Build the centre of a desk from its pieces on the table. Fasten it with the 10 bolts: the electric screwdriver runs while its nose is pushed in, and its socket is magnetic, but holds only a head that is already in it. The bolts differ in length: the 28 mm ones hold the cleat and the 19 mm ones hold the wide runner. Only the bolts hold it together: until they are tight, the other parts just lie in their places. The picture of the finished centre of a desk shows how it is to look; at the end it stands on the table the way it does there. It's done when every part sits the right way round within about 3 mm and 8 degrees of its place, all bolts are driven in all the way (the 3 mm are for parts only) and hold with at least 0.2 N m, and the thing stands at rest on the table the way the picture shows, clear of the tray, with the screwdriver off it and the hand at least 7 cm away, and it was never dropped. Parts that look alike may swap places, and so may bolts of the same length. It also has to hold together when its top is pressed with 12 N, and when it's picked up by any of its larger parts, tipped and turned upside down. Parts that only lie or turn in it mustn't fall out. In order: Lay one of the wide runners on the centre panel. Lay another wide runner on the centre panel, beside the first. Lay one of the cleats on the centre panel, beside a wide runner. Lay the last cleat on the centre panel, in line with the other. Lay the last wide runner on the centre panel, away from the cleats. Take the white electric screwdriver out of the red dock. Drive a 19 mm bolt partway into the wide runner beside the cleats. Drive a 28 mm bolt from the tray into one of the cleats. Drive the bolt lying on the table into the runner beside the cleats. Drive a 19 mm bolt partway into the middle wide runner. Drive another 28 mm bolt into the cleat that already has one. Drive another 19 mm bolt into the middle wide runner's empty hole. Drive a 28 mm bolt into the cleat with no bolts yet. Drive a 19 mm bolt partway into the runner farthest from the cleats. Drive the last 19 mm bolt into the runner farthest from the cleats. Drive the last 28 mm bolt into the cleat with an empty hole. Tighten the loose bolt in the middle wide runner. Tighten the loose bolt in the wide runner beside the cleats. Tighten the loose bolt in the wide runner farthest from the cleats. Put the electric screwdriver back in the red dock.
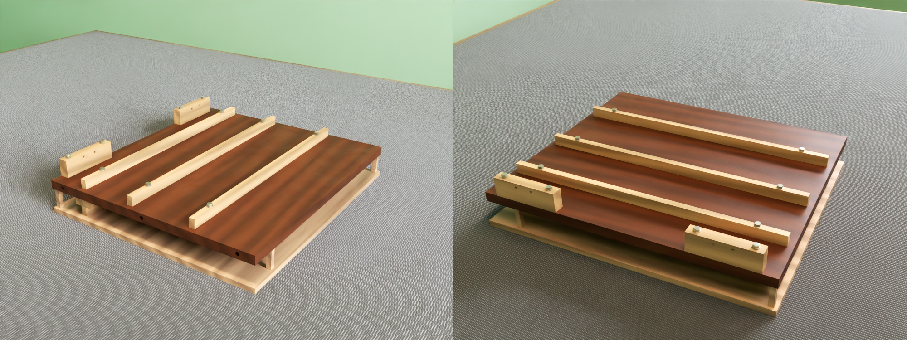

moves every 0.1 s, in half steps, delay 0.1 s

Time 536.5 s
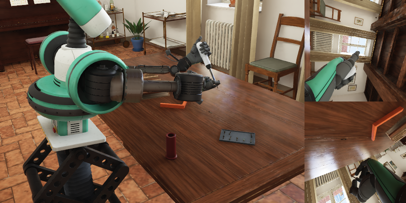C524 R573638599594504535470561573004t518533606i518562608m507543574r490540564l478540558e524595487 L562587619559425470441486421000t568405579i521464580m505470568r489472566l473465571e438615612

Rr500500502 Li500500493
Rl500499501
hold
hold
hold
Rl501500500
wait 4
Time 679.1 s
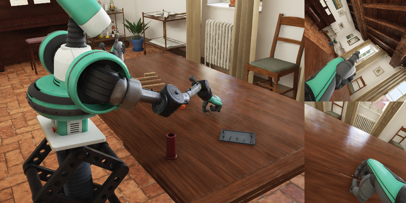C524 R564676598488597521591503541002t517534606i518559608m506543574r490540566l478539560e507615504 L454609715591475534537509408000t569406579i521464579m505470568r489472564l473467570e369587626

L500512500
L500512500
hold
hold
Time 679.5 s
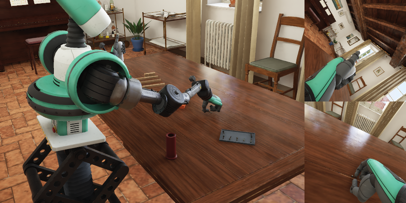C524 R564676598488597521591503541002t517534606i518559608m506543574r490540566l478539560e507615504 L454609715591475534537510408000t569406579i521464579m505470568r489472564l473466570e369587626

hold
hold
hold
hold
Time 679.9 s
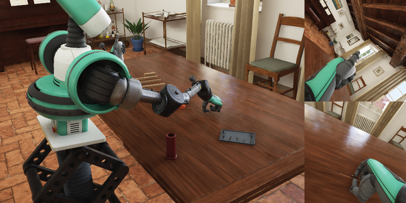C524 R564676598488597521591503541002t517534606i518559608m506543574r490540566l478539560e507615504 L454609715591475534537510408000t569406579i521464579m505470568r489472565l473466570e369587626

hold
R501502503
R504504506
R507506509
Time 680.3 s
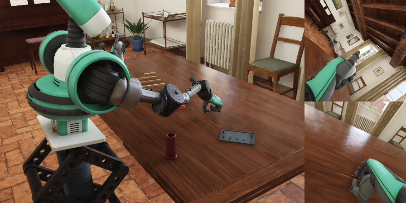C524 R564676598488597521591503541002t517534606i518559608m506543574r490540566l478539560e507615504 L454609715591475534537510408000t569406579i521464579m505470568r489472564l473466570e369587626

R507508509
R507510505
R504512501e499488510
R502512501
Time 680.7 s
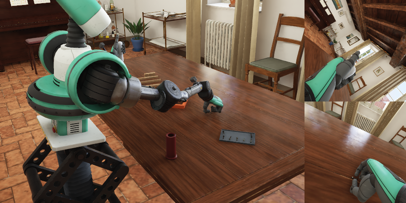C524 R565678599487597521591503541002t517534606i518559608m506543574r490540566l478539560e505612509 L454609715591475534537510408000t569406579i521464579m505470568r489472565l473466570e369587626

R500508500
R497508501
hold
R499500502
